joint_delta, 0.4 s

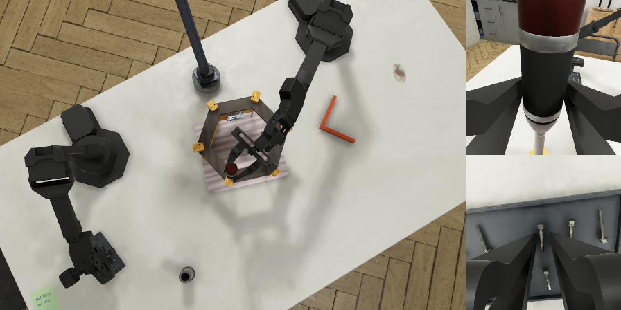R joints -22 12 118 0 51 63, 384 -598 15, 0 0 -100, 100 9 0, 12. L joints 55 25 61 45 27 133, 385 -116 341, 25 -93 -26, -97 -26 0, 30. Camera 515 -192 1414, -16 10 -98, 50 87 0

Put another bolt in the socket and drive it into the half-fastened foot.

R500500500500499500501 L500500507515495484495
